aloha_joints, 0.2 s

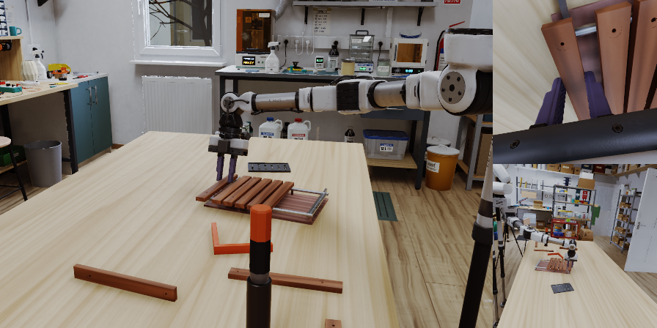R joints 61 79 -90 49 -84 83 90, 800 -337 47, 6 26 -97, -97 23 0, 25. Torso joints 662. Base. Camera 533 957 494, 15 -94 -29, -99 -16 1
[1.057, 1.373, -1.563, 0.849, -1.462, 1.446, 1.570, 0.23, 0.662, 0.000, 0.000, 0.000]

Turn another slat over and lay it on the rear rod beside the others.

[1.055, 1.370, -1.564, 0.844, -1.463, 1.443, 1.567, 0.37, 0.662, 0.000, 0.000, 0.000]
